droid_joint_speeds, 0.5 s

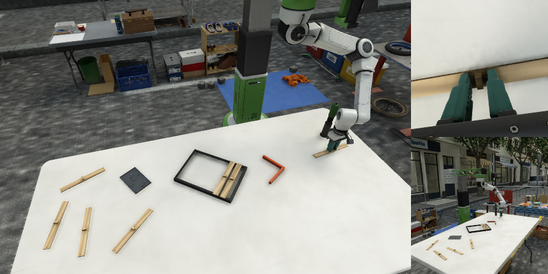R joints -84 75 136 92 -68 -46 148, 591 231 21, 0 0 -100, 16 -99 0, 24. Torso joints 561. Base. Camera 1386 -648 1032, -72 15 -68, 23 97 -3

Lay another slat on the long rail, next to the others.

[0.00, 0.00, 0.00, 0.00, 0.00, 0.00, 0.00, 1.00, 0.000, 0.000, 0.000, 0.000]
